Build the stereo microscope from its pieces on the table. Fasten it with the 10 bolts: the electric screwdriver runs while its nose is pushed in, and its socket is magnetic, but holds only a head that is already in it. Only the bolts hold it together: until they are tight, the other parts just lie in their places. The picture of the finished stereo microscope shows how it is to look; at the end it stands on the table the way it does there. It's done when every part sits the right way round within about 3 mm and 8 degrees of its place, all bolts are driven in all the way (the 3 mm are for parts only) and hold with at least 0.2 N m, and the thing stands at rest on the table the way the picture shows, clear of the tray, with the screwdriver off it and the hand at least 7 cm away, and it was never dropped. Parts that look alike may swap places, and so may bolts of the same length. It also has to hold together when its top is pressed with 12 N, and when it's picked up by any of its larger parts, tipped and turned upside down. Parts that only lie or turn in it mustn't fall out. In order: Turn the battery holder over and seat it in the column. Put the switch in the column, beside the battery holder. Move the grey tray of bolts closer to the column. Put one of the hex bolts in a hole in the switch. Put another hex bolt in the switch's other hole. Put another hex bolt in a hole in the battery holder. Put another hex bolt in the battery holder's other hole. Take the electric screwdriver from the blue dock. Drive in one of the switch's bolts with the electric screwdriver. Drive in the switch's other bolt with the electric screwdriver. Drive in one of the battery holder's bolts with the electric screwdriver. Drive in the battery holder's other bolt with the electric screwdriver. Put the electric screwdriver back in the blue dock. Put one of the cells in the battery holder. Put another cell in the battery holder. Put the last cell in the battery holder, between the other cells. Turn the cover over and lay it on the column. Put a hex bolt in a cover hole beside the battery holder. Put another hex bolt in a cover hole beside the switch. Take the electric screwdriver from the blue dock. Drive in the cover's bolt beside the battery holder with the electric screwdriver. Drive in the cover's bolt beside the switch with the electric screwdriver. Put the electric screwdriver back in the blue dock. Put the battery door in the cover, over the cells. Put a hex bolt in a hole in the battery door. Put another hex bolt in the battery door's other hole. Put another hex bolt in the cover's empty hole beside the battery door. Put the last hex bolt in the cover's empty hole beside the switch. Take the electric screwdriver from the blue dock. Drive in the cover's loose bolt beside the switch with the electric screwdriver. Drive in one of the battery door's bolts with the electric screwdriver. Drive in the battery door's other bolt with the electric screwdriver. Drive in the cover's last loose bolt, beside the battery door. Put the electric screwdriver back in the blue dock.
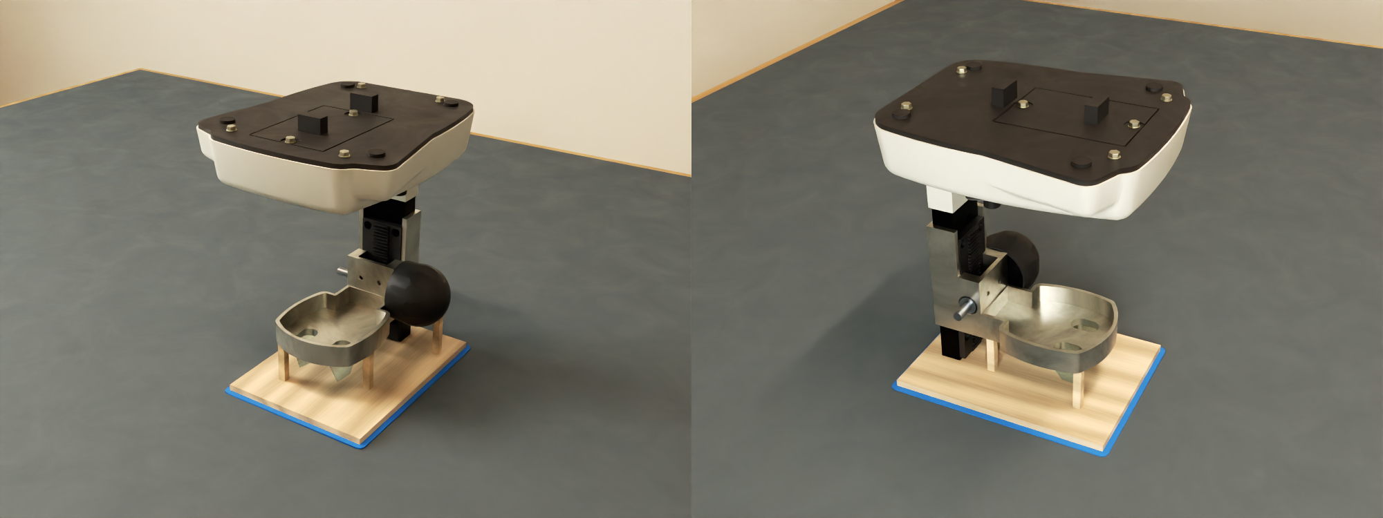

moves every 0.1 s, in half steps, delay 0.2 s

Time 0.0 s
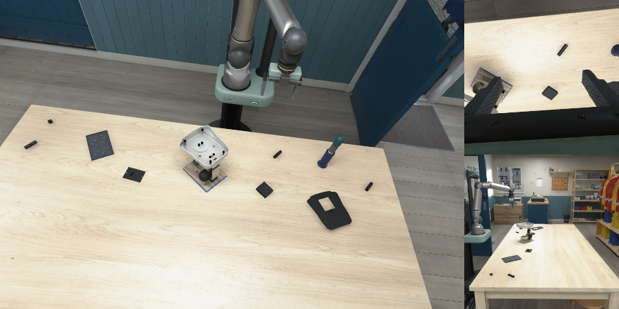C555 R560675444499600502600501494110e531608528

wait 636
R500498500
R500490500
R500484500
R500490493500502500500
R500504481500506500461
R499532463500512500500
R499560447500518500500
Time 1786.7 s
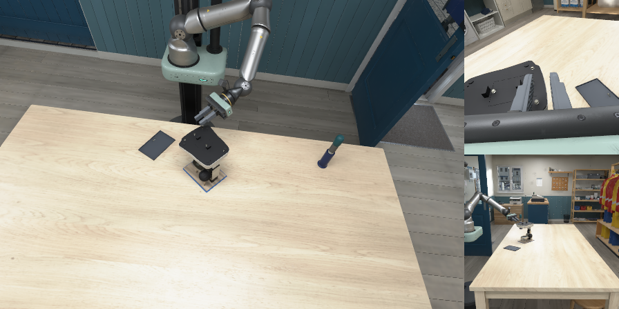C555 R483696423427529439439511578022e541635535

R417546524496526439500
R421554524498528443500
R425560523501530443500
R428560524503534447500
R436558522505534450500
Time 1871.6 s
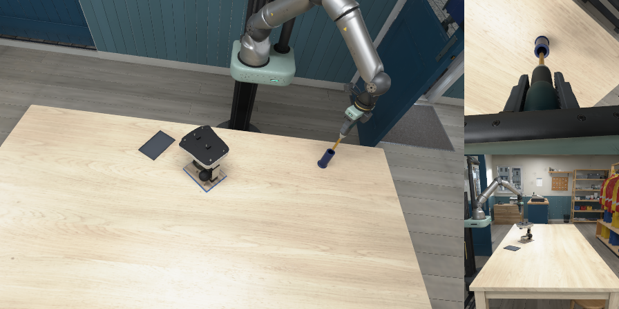C555 R632693421498600500580501559034e583594485

R479484496500518500500
R462474490500536500500
R442466485502552499500
R426468481502564499500
R416470476499570498500
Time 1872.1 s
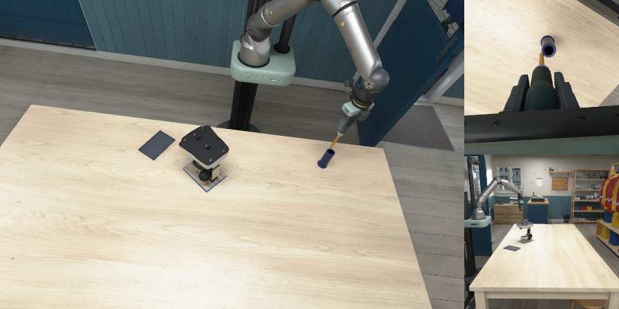C555 R624687419498600501593501537034e579590487

R411472476500570500500
R412474478500570500500
R411476476500570500500
R411476476500570500500
R411478476500570500500
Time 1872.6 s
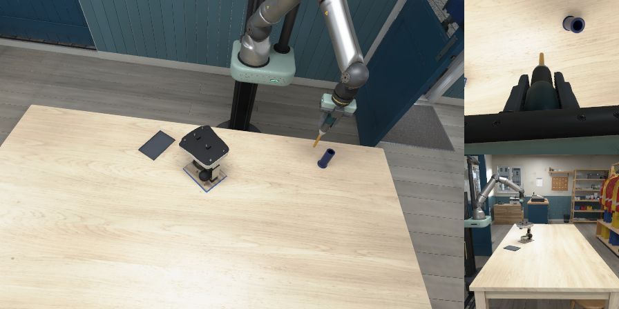C555 R603681414500600501597500476034e573585490

R411480476500572500500
R412480478500572500500
R412480478500570500500
R412478478500568500500
R411480476500568500500
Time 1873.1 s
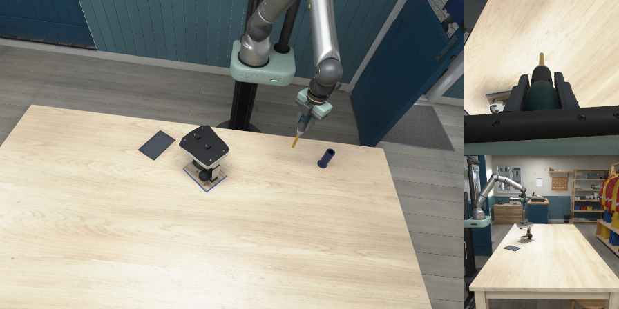C555 R576675406501600501554500416034e567583490

R411482476500570500500
R411484476500570500500
R411484476500568500500
R411484476500568500500
R411484476500570500500
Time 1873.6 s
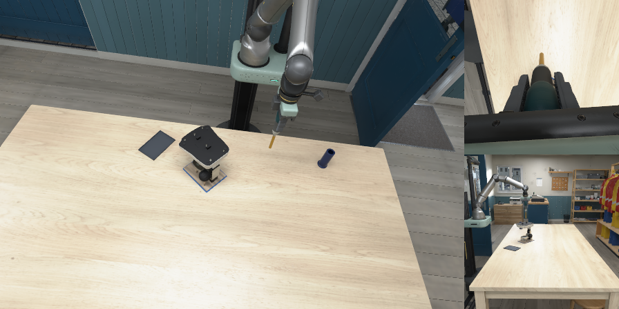C555 R554670400502600500497500400034e563585487

R412484478500570500500
R412484480500570500500
R409484480501570502500e483528464
R408488478501568502500
R411492476500568500500
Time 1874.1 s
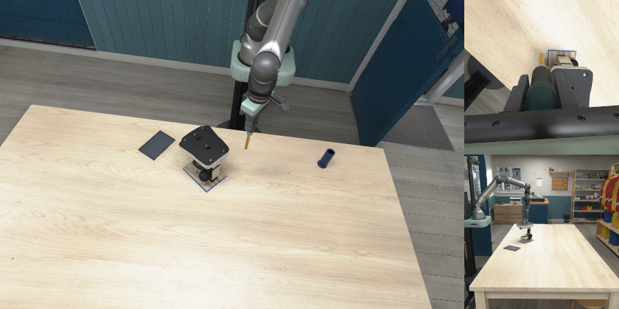C555 R530666394502600499435500424034e558589479

R412492478500568500500
R417498477500566500500
R425508480500562500500
R443518487500546500500
R465522493498528501500
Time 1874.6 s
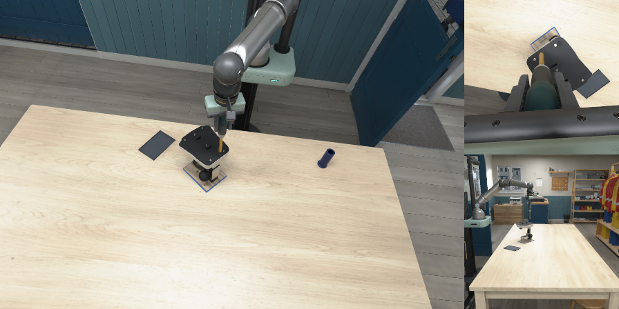C555 R506665387501600499402501479034e549600468

R486520497499514503500
R497512499
R500506500
hold
hold
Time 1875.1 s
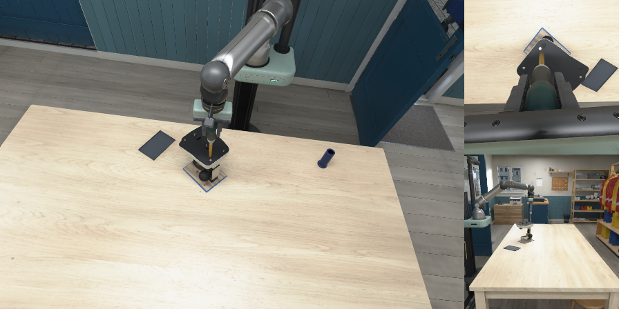C555 R499670385500600498400500499034e545605463

hold
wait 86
R501500497
R500500493
R503502489
R503504489
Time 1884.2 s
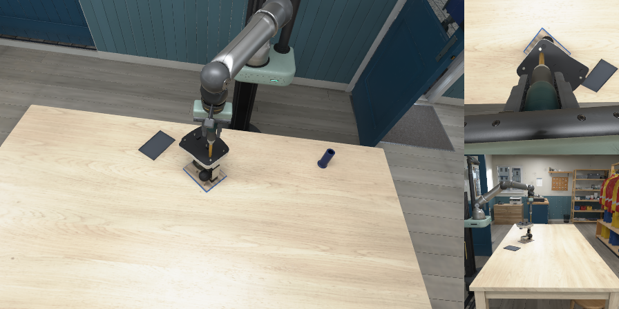C555 R499671385500600498400500498034e545605463

R502504492
R501502495
R501502497
hold
hold
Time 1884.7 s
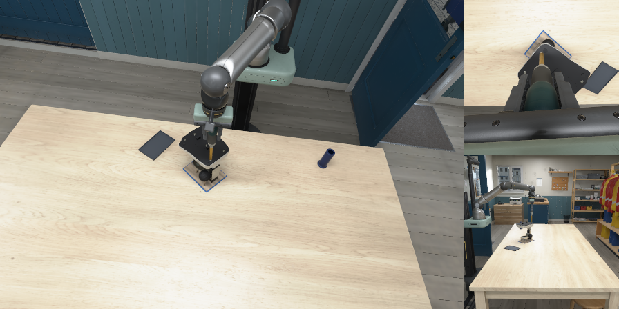C555 R499672382500600498400500498034e544608461

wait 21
R500502500
R500508500e499512498
R501512502
R501514502501500497500
R500510500e499512498
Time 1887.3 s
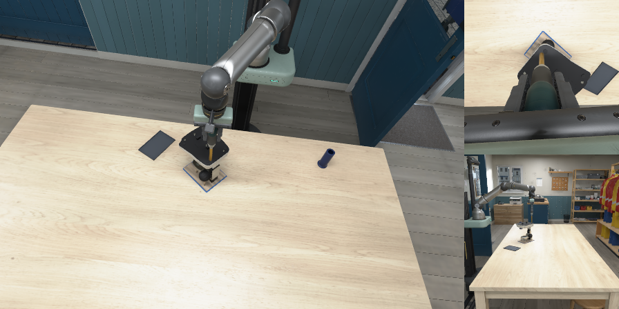C555 R499673382500600498400500498034e544609461

hold
hold
hold
hold
hold
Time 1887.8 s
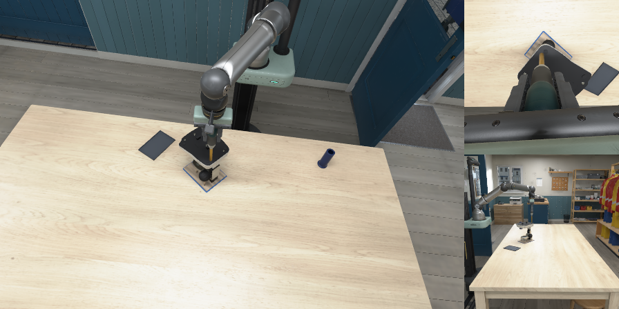C555 R499673382500600498400500498034e544611461

hold
hold
hold
hold
hold
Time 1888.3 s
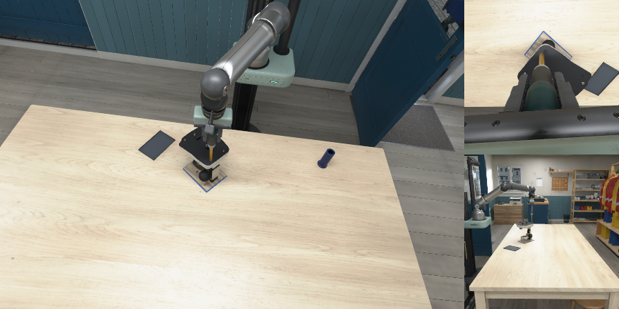C555 R499674382500600498400500498034e544611461

hold
hold
hold
hold
hold
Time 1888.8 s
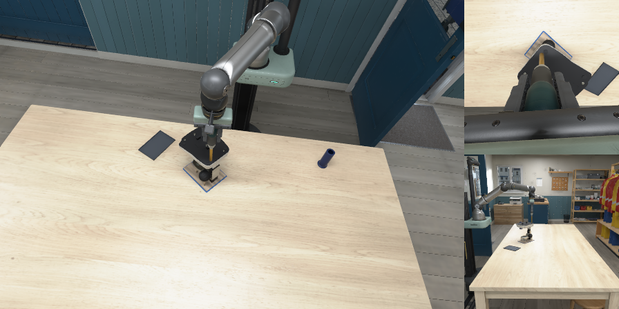C555 R499674382500600498400500498034e544611461

hold
hold
hold
hold
hold
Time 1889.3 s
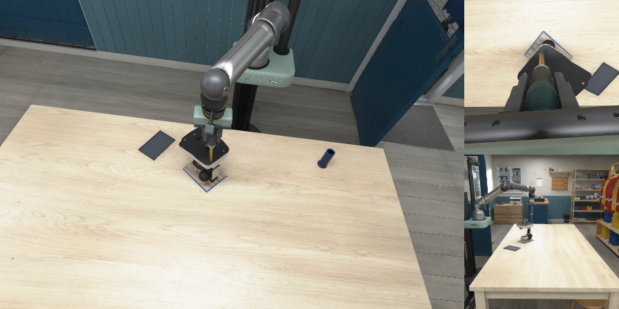C555 R499674382500600498400500498034e544611461

hold
R500510500
hold
R500510500
R501510502
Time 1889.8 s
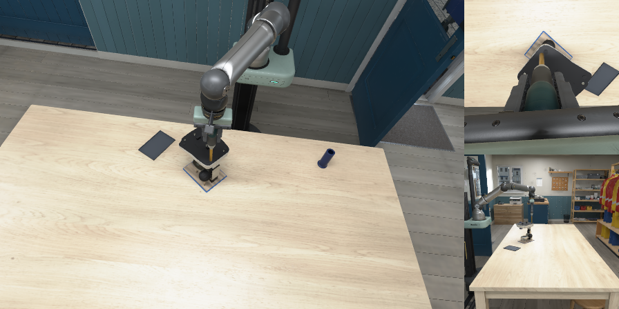C555 R499674382500600498400500498034e544611461

R501512502
hold
R502512499
hold
R500512500
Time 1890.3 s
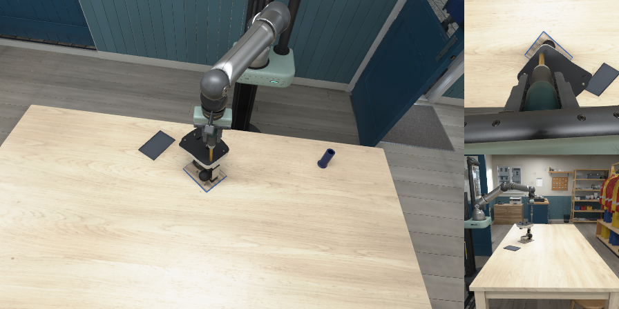C555 R499674383500600498400500498034e544611461

R500514500
hold
hold
hold
R501514502
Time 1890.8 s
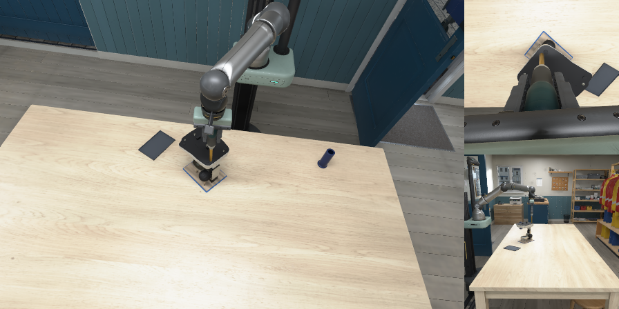C555 R499675382500600498400500498034e544611461

hold
R502514499
R502514499
hold
hold
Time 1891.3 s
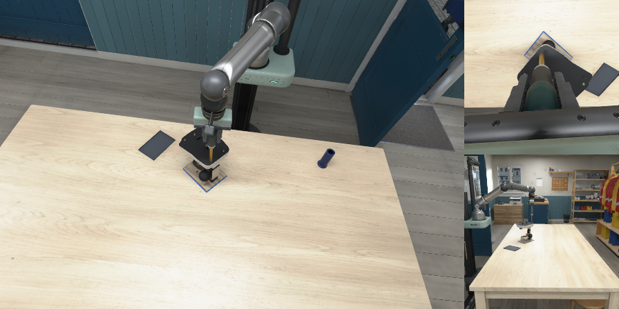C555 R499675382500600498400500498034e544611461

hold
hold
hold
hold
hold
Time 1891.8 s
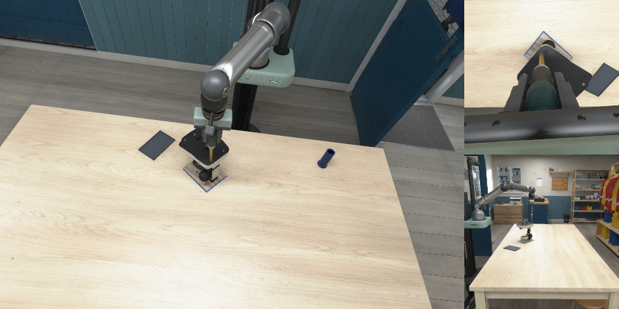C555 R499675383500600498400500497034e544611461

R500514500
R500516500
hold
hold
hold
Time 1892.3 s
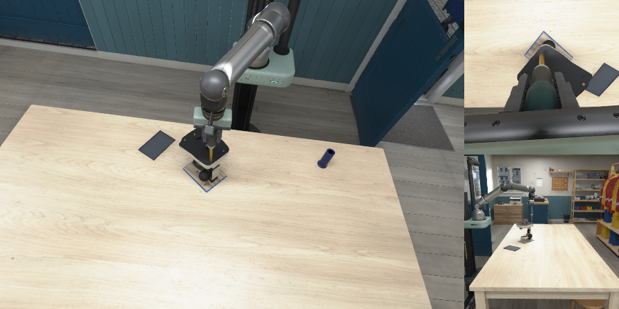C555 R499675383500600498400500498034e544611461

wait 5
R502518499
hold
R502516499
hold
hold
hold
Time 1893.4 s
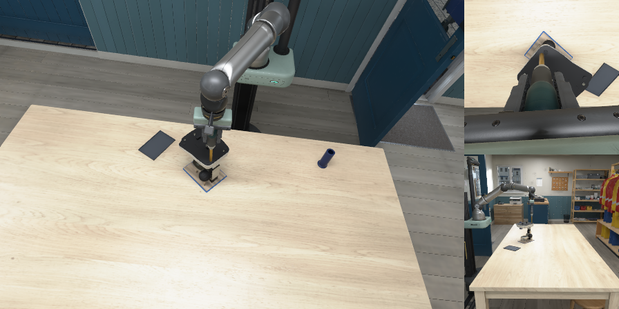C555 R499675382500600498400500498034e544611461

hold
hold
Re471484515
hold
hold
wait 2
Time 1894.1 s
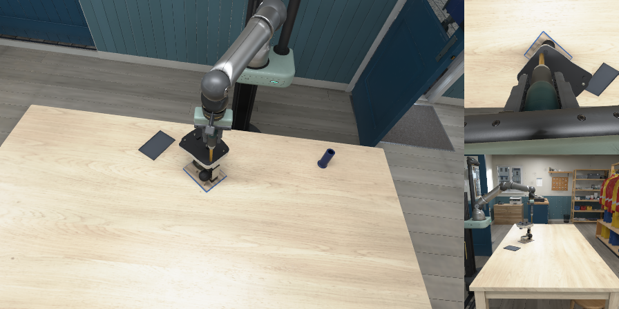C555 R499675383500600498400500498034e540608463

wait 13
R500514500
R500508500
R500502500
R502492499
R501484502
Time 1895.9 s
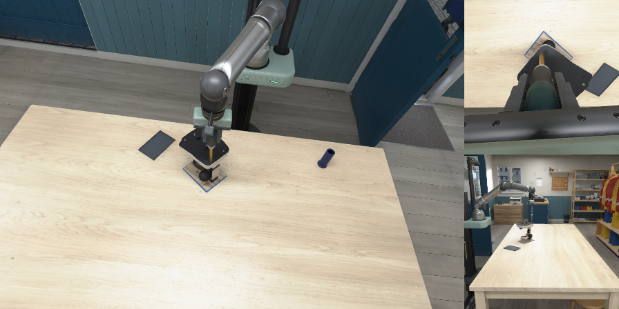C555 R499675382500600498400500498034e540608463

R498476513500500500500
R492466530
R487478552498500501500
R484492568
R485500569
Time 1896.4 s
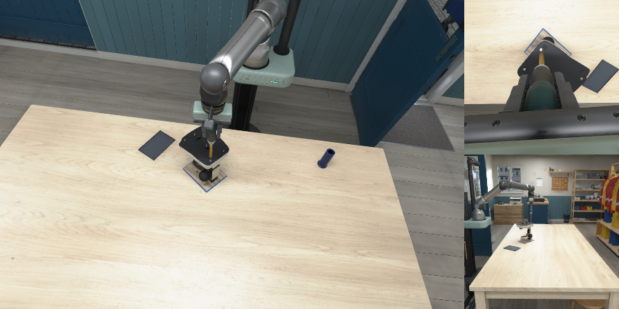C555 R499670385500600498400500498034e540605465

R485506560500500500500
R490512538
R497510518500500500500
R499508503
hold
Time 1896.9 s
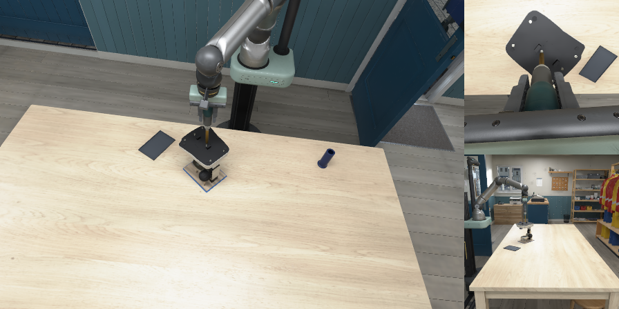C555 R495671402500600497400500498034e543593476

hold
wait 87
R499498498
R500496496
R501496490
R502498492
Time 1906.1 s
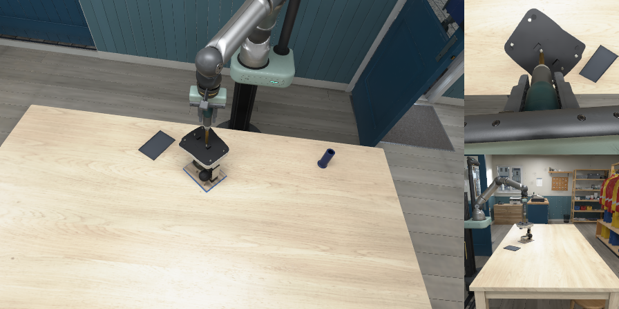C555 R494672401500600497400500498034e543594476

R501502497
hold
hold
hold
hold
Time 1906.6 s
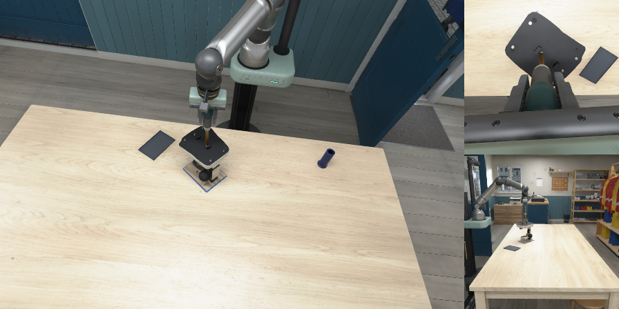C555 R495672400500600497400500498034e543595475

hold
hold
hold
hold
hold
hold
hold
hold
hold
hold
hold
hold
hold
hold
hold
hold
hold
hold
hold
hold
R499498498
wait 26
R500504500
R500510500e501512502
R500512500
R500510500
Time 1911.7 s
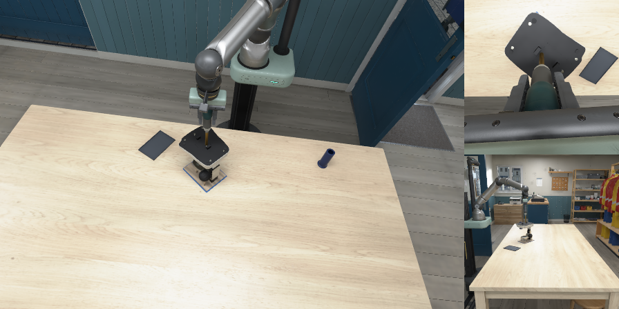C555 R494673400500600497400500498034e543595475

R498508501500500500500e500508500
hold
R500506500
hold
hold
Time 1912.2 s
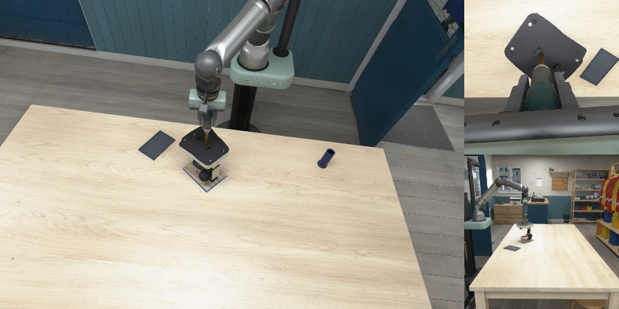C555 R494674400500600497400500498034e543597475

hold
hold
hold
hold
hold
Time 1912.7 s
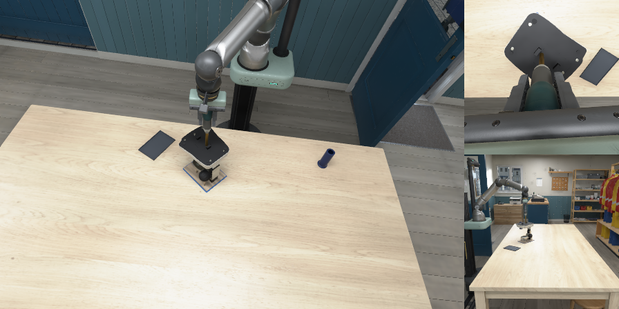C555 R495674400500600497400500498034e543597475

hold
hold
hold
hold
hold
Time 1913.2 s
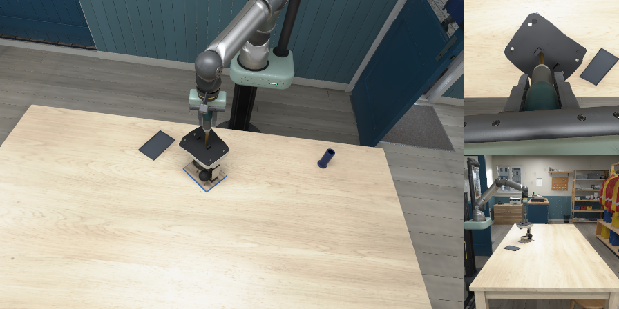C555 R495674400500600497400500498034e543597475

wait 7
R500508500
R500512500
R500512500
R500512500
R500512500
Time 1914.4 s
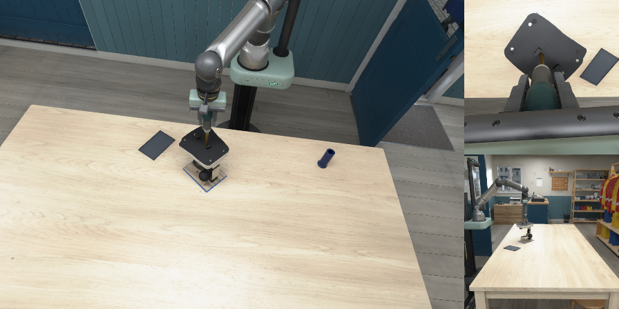C555 R495674400500600497400500498034e543597475

R500512500
R500514500
hold
R500514500
R500516500
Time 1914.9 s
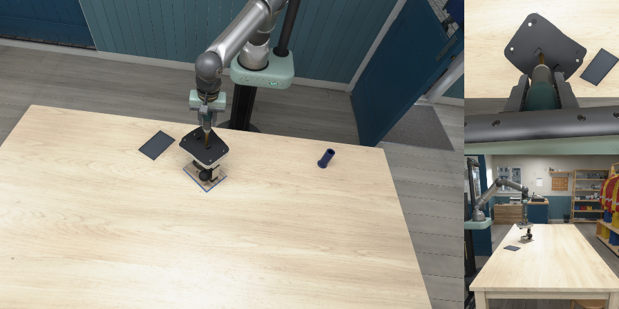C555 R495675400500600497400500498034e543597475

hold
hold
hold
hold
hold
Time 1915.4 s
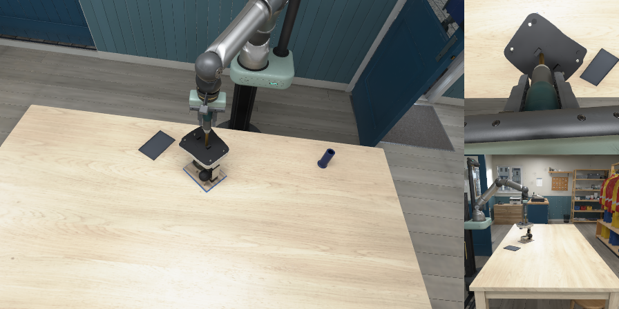C555 R495675400500600497400500498034e543597475

hold
hold
hold
hold
R500516500
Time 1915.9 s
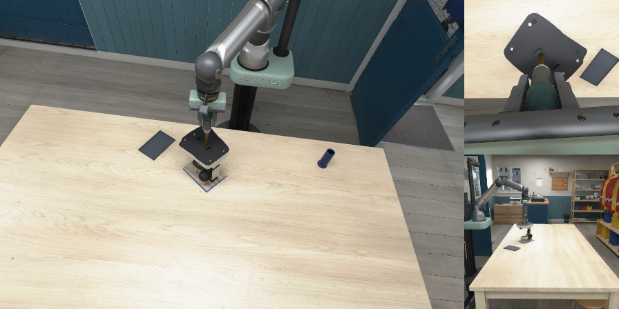C555 R495675400500600497400500498034e543598475

hold
hold
hold
hold
hold
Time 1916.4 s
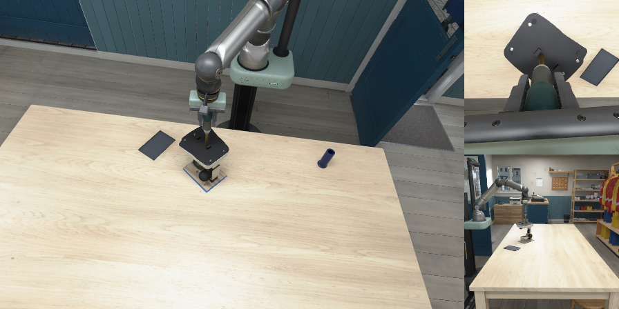C555 R495675400500600497400500498034e543598475

hold
hold
hold
hold
R500516500
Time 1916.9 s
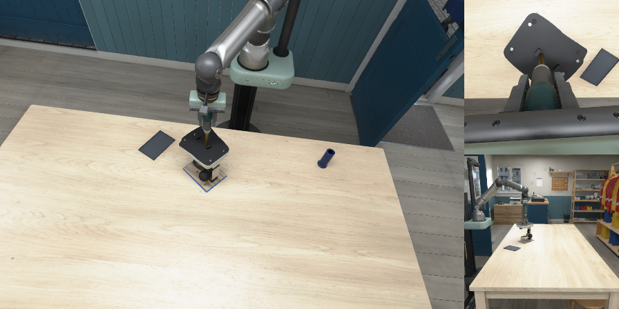C555 R495675400500600497400500498034e543598475

hold
hold
hold
hold
hold
hold
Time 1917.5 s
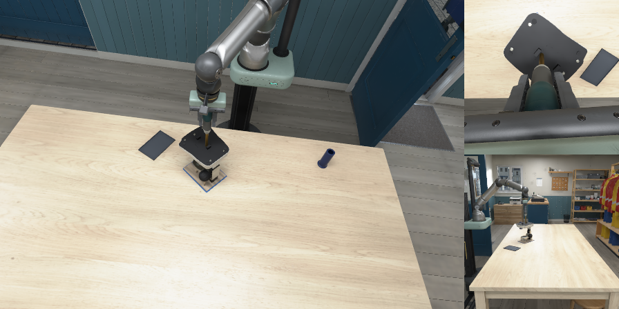C555 R495675400500600497400500498034e543598475

hold
hold
hold
hold
hold
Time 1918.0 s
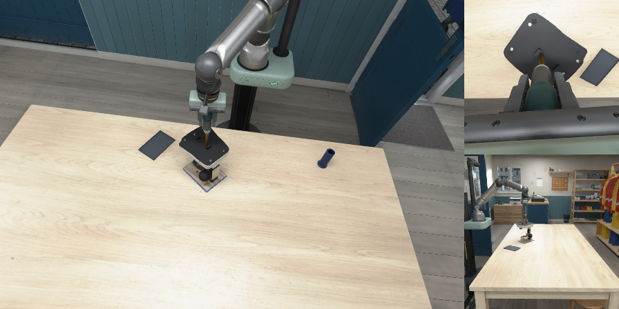C555 R495675400500600497400500498034e543598475

hold
hold
hold
hold
hold
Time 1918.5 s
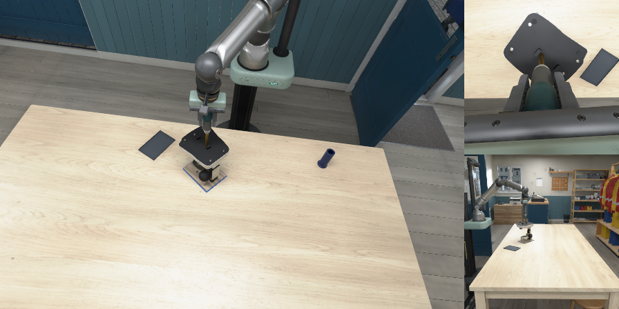C555 R495675400500600497400500498034e543598475

hold
hold
hold
hold
hold
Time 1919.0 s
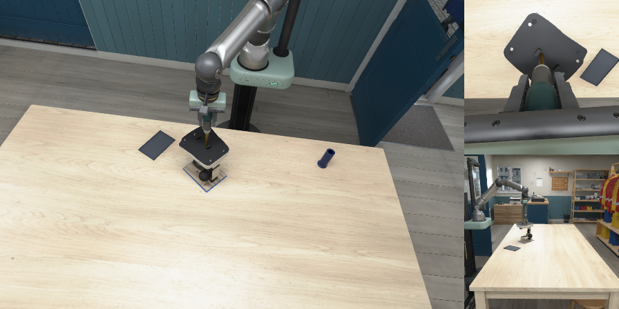C555 R495675400500600497400500498034e543598475

hold
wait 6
R500514500
hold
R500510500
R500506500
